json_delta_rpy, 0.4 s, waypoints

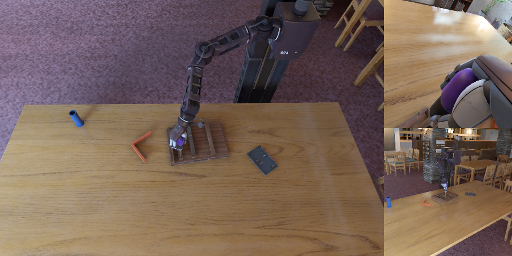R 527 -567 175, 18 12 -98, 57 -82 1, 36, tips 11 13 105, 20 61 105, 5 62 105, -8 33 54, -18 33 48. Base. Camera 1053 -551 1180, -52 4 -85, 4 100 2

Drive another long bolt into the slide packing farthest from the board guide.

{"arm": {"position": {"x": -2.1, "y": -1.9, "z": -2.0}, "rotation": {"roll": -1.6, "pitch": 2.7, "yaw": -0.1}, "grip": 0.42, "thumb": {"thumb_x": 0.8, "thumb_y": 2.9, "thumb_z": -0.1}, "index": {"index_x": 0.0, "index_y": 0.5, "index_z": 0.3}, "middle": {"middle_x": 0.0, "middle_y": 0.7, "middle_z": -0.2}, "ring": {"ring_x": 0.0, "ring_y": 1.1, "ring_z": 6.0}, "little": {"little_x": -0.1, "little_y": 0.0, "little_z": 1.9}}, "base": {"forward": 0.1, "left": -0.1, "turn_left": 0.0}}
